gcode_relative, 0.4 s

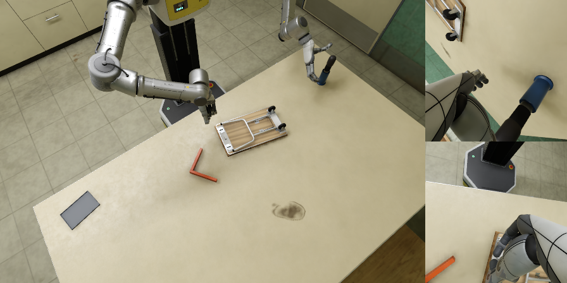R 563 -203 894, 59 -25 -77, -58 53 -62, 0, tips 18 40 122, 19 62 124, 7 47 80, -11 43 71. L 626 450 912, 67 67 -33, -48 73 49, 104, tips 6 39 115, 25 -142 111, 7 -143 112, -11 -143 108. Base. Camera 1126 -502 1894, -42 23 -88, 56 83 -5

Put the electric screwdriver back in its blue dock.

T2 G91 G1 X-9.5 Y-25.0 Z30.6
